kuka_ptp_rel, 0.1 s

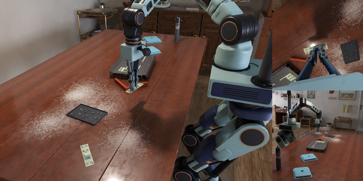R joints 40 57 77 122 -66 63 -91, 410 128 104, 0 0 -100, 26 96 0, 7. Torso joints 327. Base. Camera 107 933 554, 30 -82 -49, -94 -34 0

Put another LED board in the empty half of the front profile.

PTP_REL {A1 3.09, A2 0.05, A3 0.12, A4 -0.47, A5 0.15, A6 0.29, A7 -0.46}
GRIP(0.0)
